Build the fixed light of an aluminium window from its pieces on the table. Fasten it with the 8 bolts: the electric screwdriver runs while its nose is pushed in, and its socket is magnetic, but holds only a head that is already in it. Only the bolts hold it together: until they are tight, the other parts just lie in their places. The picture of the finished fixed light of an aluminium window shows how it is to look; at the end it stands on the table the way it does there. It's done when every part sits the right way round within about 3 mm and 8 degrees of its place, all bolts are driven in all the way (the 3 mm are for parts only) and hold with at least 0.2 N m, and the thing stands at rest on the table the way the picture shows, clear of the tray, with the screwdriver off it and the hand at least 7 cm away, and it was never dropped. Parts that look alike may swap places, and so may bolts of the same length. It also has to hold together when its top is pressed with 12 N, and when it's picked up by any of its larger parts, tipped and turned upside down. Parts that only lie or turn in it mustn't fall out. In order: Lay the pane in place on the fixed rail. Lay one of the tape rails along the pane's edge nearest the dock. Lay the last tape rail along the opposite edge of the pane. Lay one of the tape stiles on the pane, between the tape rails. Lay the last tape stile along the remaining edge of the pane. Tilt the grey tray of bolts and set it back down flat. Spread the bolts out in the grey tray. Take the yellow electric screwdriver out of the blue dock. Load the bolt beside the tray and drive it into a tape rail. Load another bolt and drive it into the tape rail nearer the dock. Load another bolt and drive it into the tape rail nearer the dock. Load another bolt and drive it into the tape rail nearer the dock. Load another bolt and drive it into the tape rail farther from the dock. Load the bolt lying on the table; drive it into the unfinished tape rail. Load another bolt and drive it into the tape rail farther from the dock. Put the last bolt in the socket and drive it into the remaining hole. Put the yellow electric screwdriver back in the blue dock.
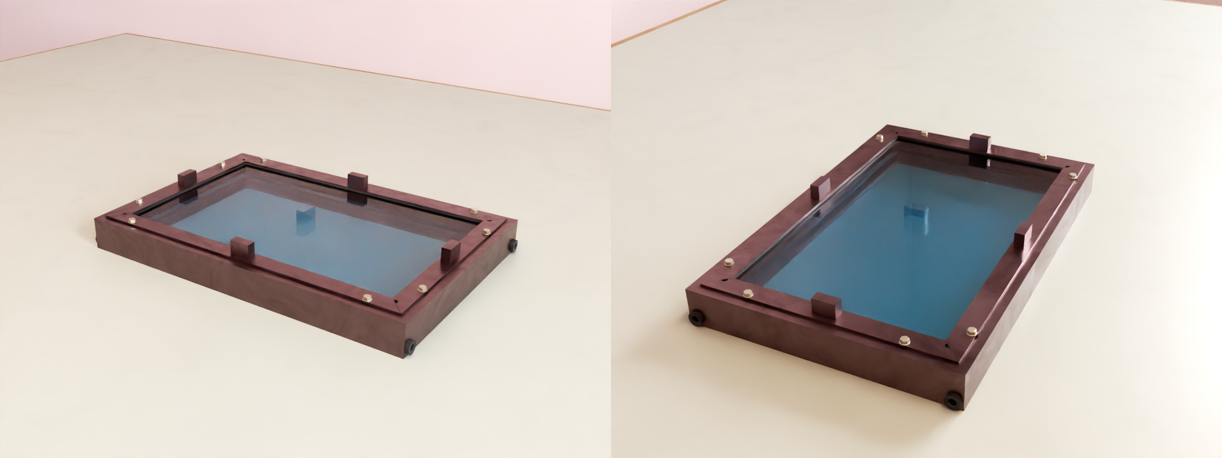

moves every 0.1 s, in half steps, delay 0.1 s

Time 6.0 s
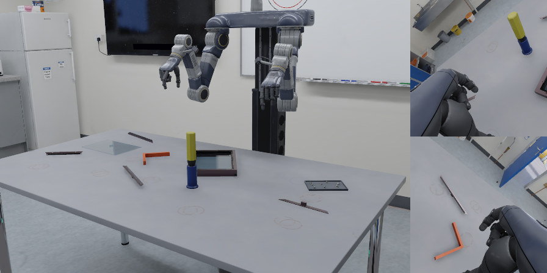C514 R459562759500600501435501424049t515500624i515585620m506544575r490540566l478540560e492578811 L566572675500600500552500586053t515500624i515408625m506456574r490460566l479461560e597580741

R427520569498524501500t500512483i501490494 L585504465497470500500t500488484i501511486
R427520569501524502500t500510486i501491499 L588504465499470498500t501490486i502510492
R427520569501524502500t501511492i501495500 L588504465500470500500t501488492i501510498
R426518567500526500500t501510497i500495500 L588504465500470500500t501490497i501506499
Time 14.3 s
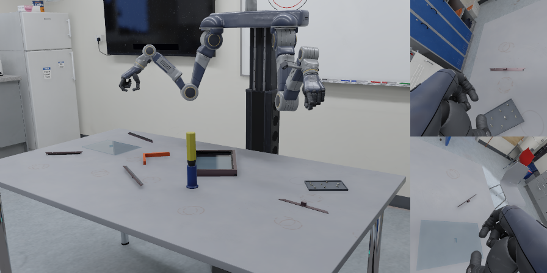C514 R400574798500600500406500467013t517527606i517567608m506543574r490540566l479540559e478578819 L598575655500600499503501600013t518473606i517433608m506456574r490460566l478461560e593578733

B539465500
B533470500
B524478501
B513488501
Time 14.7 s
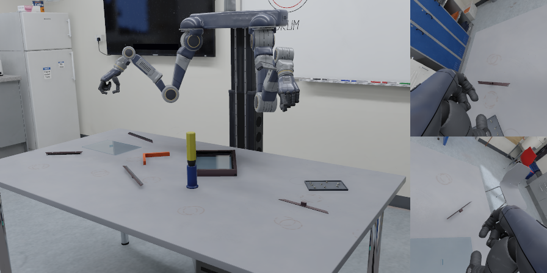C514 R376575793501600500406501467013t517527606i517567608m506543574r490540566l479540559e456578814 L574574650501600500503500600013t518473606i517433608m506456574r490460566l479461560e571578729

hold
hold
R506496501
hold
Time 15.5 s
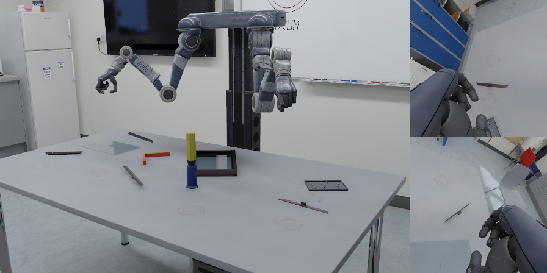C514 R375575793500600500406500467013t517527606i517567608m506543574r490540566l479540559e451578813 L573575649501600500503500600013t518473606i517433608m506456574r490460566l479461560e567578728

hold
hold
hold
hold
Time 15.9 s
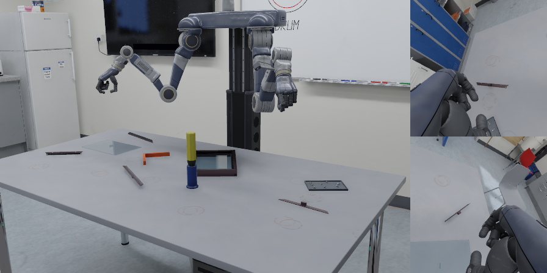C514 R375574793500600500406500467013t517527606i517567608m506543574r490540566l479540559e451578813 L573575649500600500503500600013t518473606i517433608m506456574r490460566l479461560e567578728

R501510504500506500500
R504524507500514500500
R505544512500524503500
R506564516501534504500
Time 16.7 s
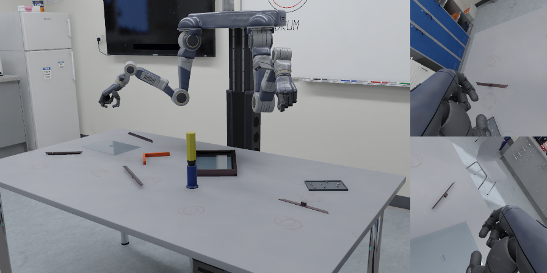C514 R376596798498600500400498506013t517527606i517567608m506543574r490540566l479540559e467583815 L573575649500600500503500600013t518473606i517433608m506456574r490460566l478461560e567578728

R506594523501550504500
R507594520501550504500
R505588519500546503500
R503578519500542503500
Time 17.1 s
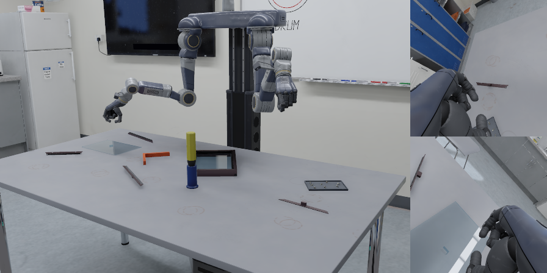C514 R377620803496600502411495545013t517527606i517567608m506543574r490540566l479540559e476585818 L573575649500600500503500600013t518473606i517433608m506456574r490460566l479461560e567578728

R503562516500534503500
R505544512500524503500
R504524507501514502500
R501508504500506500500
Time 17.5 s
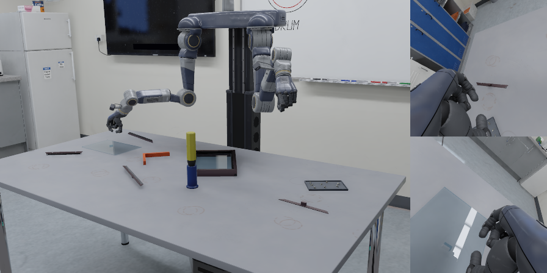C514 R378630805495600504421494561013t517527606i517567608m506543574r490540566l479540559e475585817 L573575649500600500503500600013t518473606i517433608m506456574r490460566l478461560e567578728

hold
hold
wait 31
R500502500
R496512495
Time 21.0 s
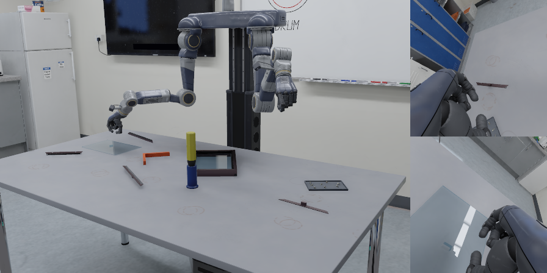C514 R378630805495600504422494562013t517527606i517567608m506543574r490540566l479540559e475585817 L573575649500600500503500600013t518473606i517433608m506456574r490460566l478461560e567578728

R491526486
R488542479
R484550477
R486546483
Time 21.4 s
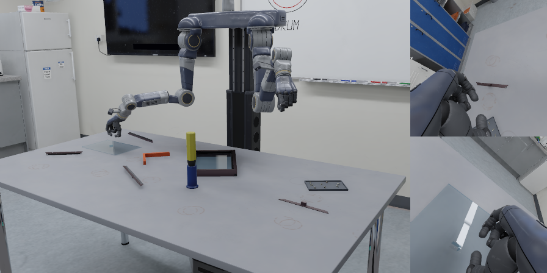C514 R376636802496600504422494562013t517527606i517567608m506543574r490540566l479540559e472584816 L573575649500600500503500600013t518473606i517433608m506456574r490460566l479461560e567578728

R492538491
R499528496
R502520499
R501516502
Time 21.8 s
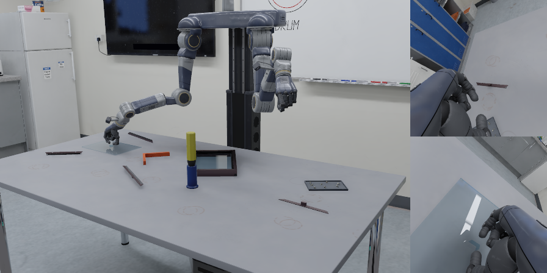C514 R374645799496600504422494562013t517527606i517567608m506543574r490540566l479540559e469584814 L573575649500600500503500600013t518473606i517433608m506456574r490460566l478461560e567578728

R500514503
R500508503
hold
hold
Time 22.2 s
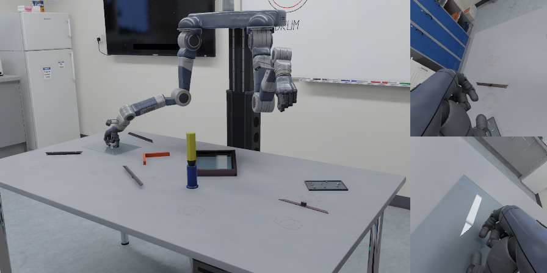C514 R374648799495600504422494562013t517527606i517567608m506543574r490540566l479540559e468583813 L573575649500600500503500600013t518473606i517433608m506456574r490460566l479461560e567578728

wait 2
Rt500501501i500499500
Rt500505501i500495500
Rt500505500
R501502502i501495500
Ri501495500
Rt500501500i500495500
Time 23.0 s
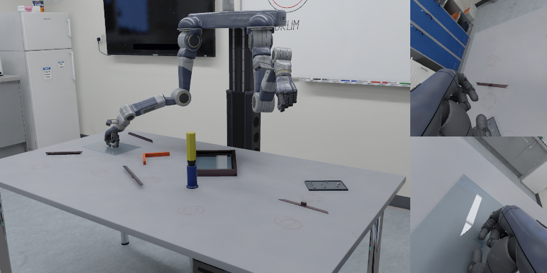C514 R374648799495600504422494562006t517532606i518562608m506543574r490540566l479540559e468584814 L573575649500600500503500600013t518473606i517433608m506456574r490460566l479461560e567578728

Rt500501501i500495500
Rt500503501i500495500
Rt500503500i500500499
Rt500504500i500501499
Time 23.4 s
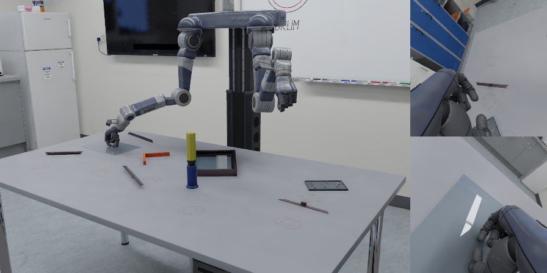C514 R374648799495600504422494562002t517534607i518558609m506543574r490540566l479540559e468583814 L573575649500600500503500600013t518473606i517433608m506456574r490460566l479461560e567578728

hold
Rt500503500
hold
Rt500493500i499505500
Rt500486500i499510500
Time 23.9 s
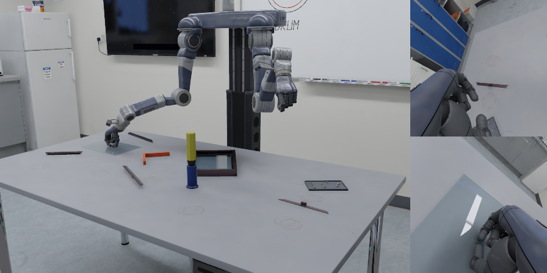C514 R374648799495600504422494562000t517538606i518559608m506543574r490540566l479540559e468584814 L573575649500600500503500600013t518473606i517433608m506456574r490460566l479461560e567578728

Rt500484501i499510500
Rt500487501i499505500
Rt500491501
Rt500495500i500499500
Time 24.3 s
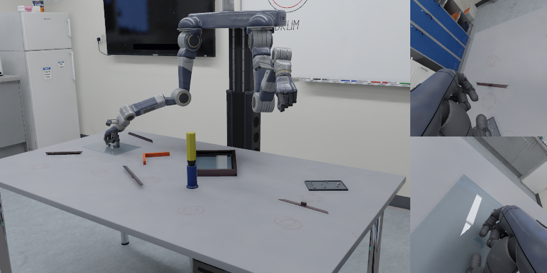C514 R374648799495600504422494562018t517523606i517569608m506543574r490540566l479540559e468583814 L573575649500600500503500600013t518473606i517433608m506456574r490460566l479461560e567578728

Rt500498500
Rt500500499
Rt501501500
Rt501502500
Rt501503500
Rt501503500
R500494503t500503500
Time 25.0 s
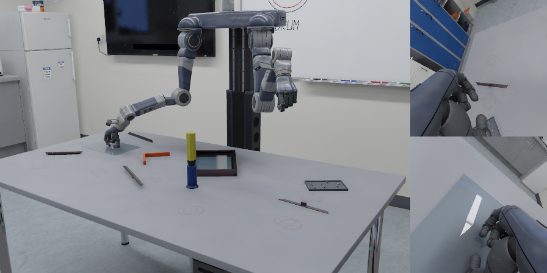C514 R374648799496600503422494562018t518523605i517568608m506543574r490540566l479540559e468584813 L573575649500600500503500600013t518473606i517433608m506456574r490460566l478461560e567578728

R500484503t500503500
R503470503t499502501
R509458508
R513450515
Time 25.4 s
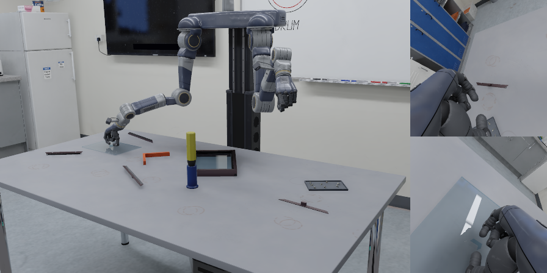C514 R374645800495600504422494562015t518526605i517568608m506543574r490540566l479540559e469584814 L573575649500600500503500600013t518473606i517433608m506456574r490460566l478461560e567578728

R518446522
R518448524
R515462518
R510476512
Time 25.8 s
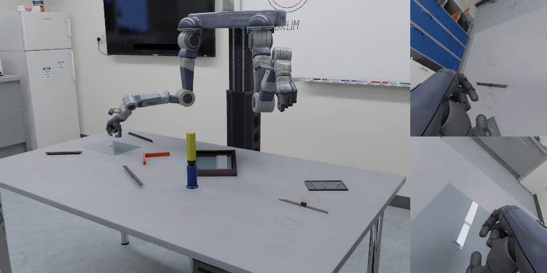C514 R378632804495600503422494562014t517527606i517568608m506543574r490540566l479540559e475585817 L573575649500600500503500600013t518473606i517433608m506456574r490460566l479461560e567578728

hold
hold
hold
hold
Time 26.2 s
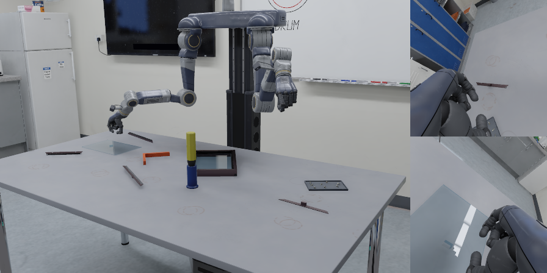C514 R379630805495600504422494562014t517527606i517568608m506543574r490540566l479540559e475585817 L573575649500600500503500600013t518473606i517433608m506456574r490460566l479461560e567578728

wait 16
R500500500
R496510495
R490524491
R483540483
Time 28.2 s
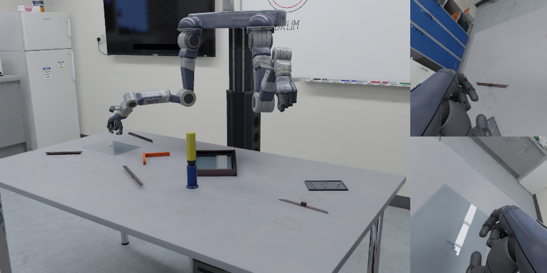C514 R378632804495600504422494562014t517527606i517568608m506543574r490540566l479540559e475585817 L573575649500600500503500600013t518473606i517433608m506456574r490460566l479461560e567578728

R481550480
R483548483
R490540491
R497528497
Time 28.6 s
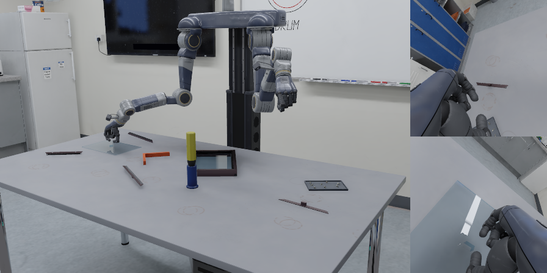C514 R374643800496600504422494562014t517527606i517568608m506543574r490540566l479540559e469584814 L573575649500600500503500600013t518473606i517433608m506456574r490460566l478461560e567578728

R500518500
R501516502
R500514503
R500508503
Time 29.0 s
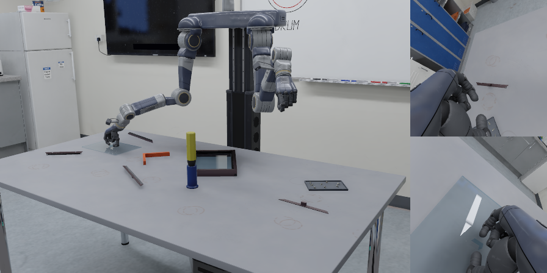C514 R374647800496600504422494562014t517527606i517568608m506543574r490540566l479540559e469584813 L573575649500600500503500600013t518473606i517433608m506456574r490460566l479461560e567578728

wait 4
R501500502i500499500
Rt501504500i501495500
hold
Ri501495500
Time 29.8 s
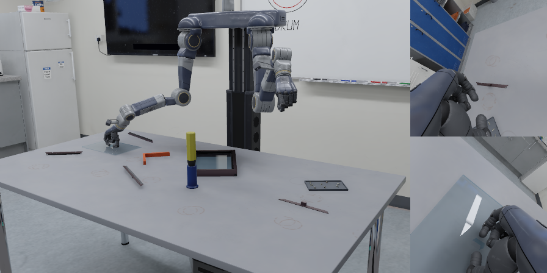C514 R374648800495600504422494562013t517527606i517567608m506543574r490540566l479540559e468583813 L573575649500600500503500600013t518473606i517433608m506456574r490460566l479461560e567578728

Rt500502500i500495500
Rt500502500i500495500
Rt500502500i501495500
Rt500503500i501495500
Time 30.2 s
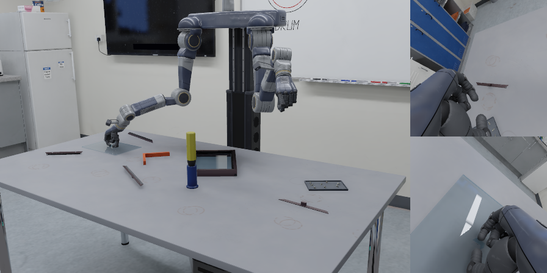C514 R374648800495600504422494562005t518532606i518560608m506543574r490540566l479540559e468583813 L573575649500600500503500600013t518473606i517433608m506456574r490460566l479461560e567578728

Rt500503500i501495500
Rt500503500i500495500
Rt500503500i500500499
Rt500503500i500501499
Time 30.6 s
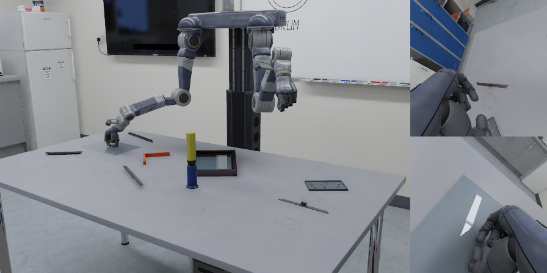C514 R374648800495600504422494562000t518535606i519556609m506543574r490540566l479540559e468583813 L573575649500600500503500600013t518473606i517433608m506456574r490460566l479461560e567578728

R503498500t500502499i501496498r500501499
Rt501506496i502489495m500500497r500500497l500500498
Rt502511493i503485491
Rt501512492i502485490m500500497r500500497l501500497
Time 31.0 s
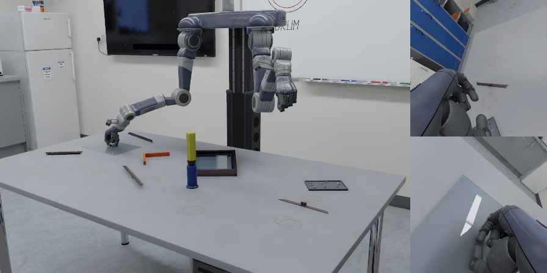C514 R374648800495600504422494562000t518536606i520555608m506543574r490540565l479540559e469584813 L573575649500600500503500600013t518473606i517433608m506456574r490460566l479461560e567578728

Rt501514492i502485491m500500497r500500497
Rm500500497r500500497l501501498
Rm500500497r500500497l500500498
Rm500500497r500500497l500500498
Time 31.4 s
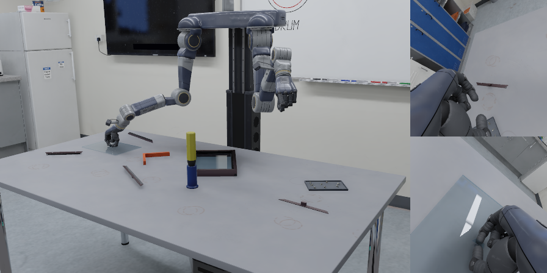C514 R374647800495600504422494562000t517536606i519554609m506544569r491540562l479540556e468584813 L573575649500600500503500600013t518473606i517433608m506456574r490460566l478461560e567578728

Rm500500497l500500498
Rm500500497r500501497l500501498
Rm500500497l500501498
Rl500501498
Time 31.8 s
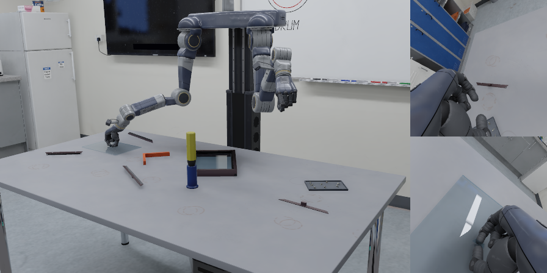C514 R374647800495600504422494562000t517536606i519554609m507544566r491540559l479540553e469584813 L573575649500600500503500600013t518473606i517433608m506456574r490460566l479461560e567578728

Rm500501498r499501499
Rl500501499
Rm500501499r499501499
Rr500502499
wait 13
R501496502
R501486502
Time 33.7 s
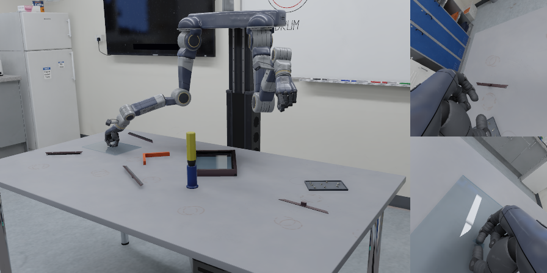C514 R374647800495600504422494562000t517536606i519554609m507545563r490543556l478542551e469584813 L573575649500600500503500600013t518473606i517433608m506456574r490460566l479461560e567578728

R501472502
R499452498
R499438498
R498422501
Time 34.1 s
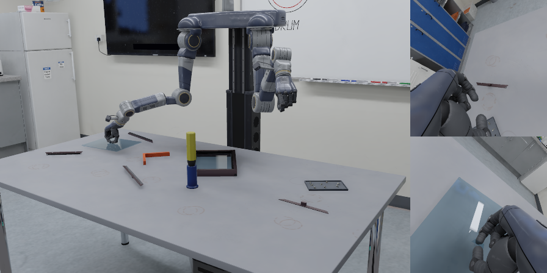C514 R374641800495600504422494562000t517536606i519554609m507545563r490543556l478542551e469584814 L573575649500600500503500600013t518473606i517433608m506456574r490460566l479461560e567578728

R501412504t503514491
R501416502i503486489
R501428502
R500444500
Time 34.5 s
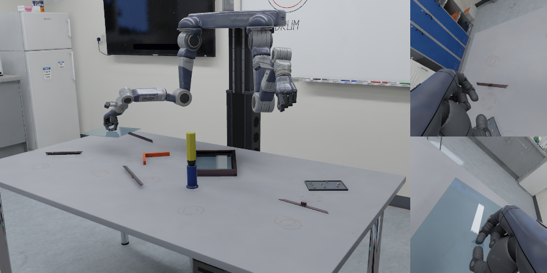C514 R374624800495600504422494562000t517536606i519554609m507545563r490543556l478542551e470584814 L573575649500600500503500600013t518473606i517433608m506456574r490460566l479461560e567578728

R500460500
R501480502
R501492502
hold
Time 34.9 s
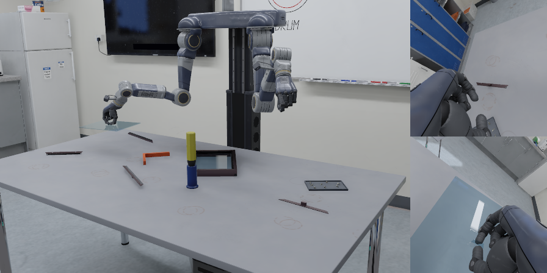C514 R374617800496600504422494562000t517536606i519554609m507545563r490543556l478542551e468583813 L573575649500600500503500600013t518473606i517433608m506456574r490460566l479461560e567578728

hold
hold
hold
B495504500
B483512499
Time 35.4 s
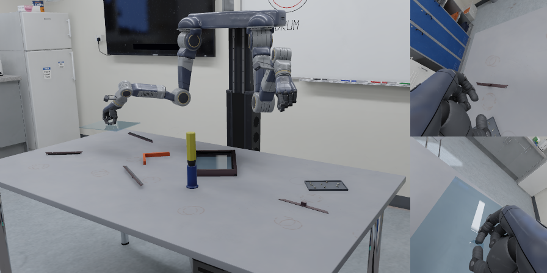C514 R373617800495600504422494562000t517536606i519554609m507545563r490543556l478542551e468583813 L573575649500600500503500600013t518473606i517433608m506456574r490460566l478461560e567578728

B471520498
R514488507 B464525498
B465525498
B473519498
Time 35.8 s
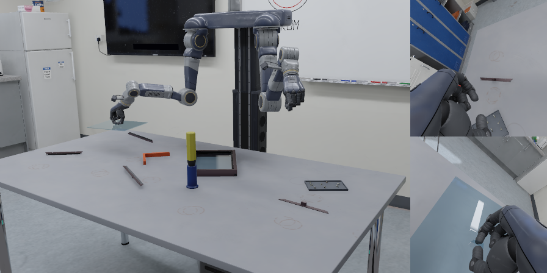C514 R385617805496600504422494563000t517536606i519554609m507545563r490543556l478542551e481583818 L585574654501600500503500600013t518473606i517433608m506456574r490460566l479461560e579578732

B486509499
R485508494502498499500
hold
hold
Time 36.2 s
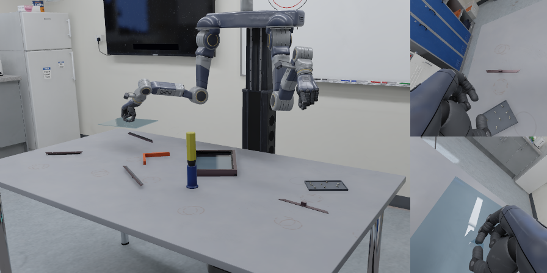C514 R395616808495600504422494562000t517536606i519554609m507545563r490543556l478542551e489583821 L595575657500600499503501600013t518473606i517433608m506456574r490460566l479461560e588578735

hold
hold
hold
hold
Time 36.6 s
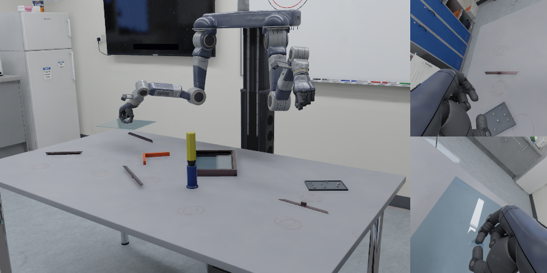C514 R394617808495600504422494562000t517536606i519554609m507545563r490543556l478542551e489583821 L593574656500600499503501600013t518473606i517433608m506456574r490460566l479461560e587578735

hold
Rt503514492
hold
hold
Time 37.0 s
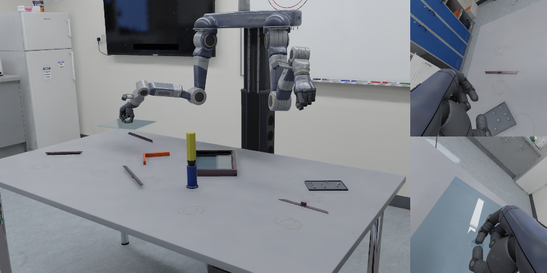C514 R394617808495600504422494562000t517536606i519554609m507545563r490543556l478542551e489583821 L593575656500600500503500600013t518473606i517433608m506456574r490460566l479461560e587578735

hold
R513496494500494500500
R526496481500486500500
R544496465500478500500
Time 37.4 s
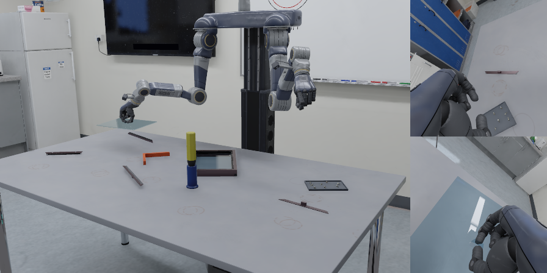C514 R395617808495600504421494561000t518536606i519554609m507545563r490543556l478542551e490584821 L593575656500600500503500600013t518473606i517433608m506456574r490460566l479461560e587578735

R561496454500470500500
R573498447500464500500
R576500444498462501500
R576500444497460500500
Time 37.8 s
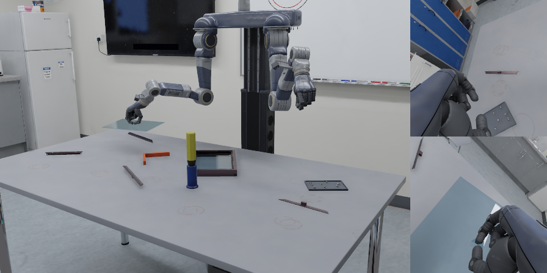C514 R407617798494600503410494543000t518536606i519554609m507545563r490543556l478542551e500585826 L593575656500600500503500600013t518473606i517433608m506456574r490460566l479461560e587578735

R576500441499460498500
R578500440500460500500
R579500441500460500500
R579500441499460498500
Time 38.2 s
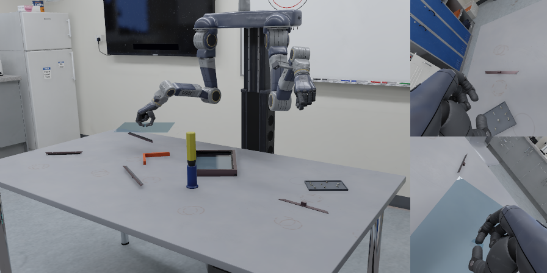C514 R424618785493600501401493514000t518536606i519554609m507545563r490543556l478542551e510585835 L593575656500600500503500600013t518473606i517433608m506456574r490460566l479461560e587578735

R579500439499460498500
R578500440500462500500
R574502442500462500500
R574502442499460498500
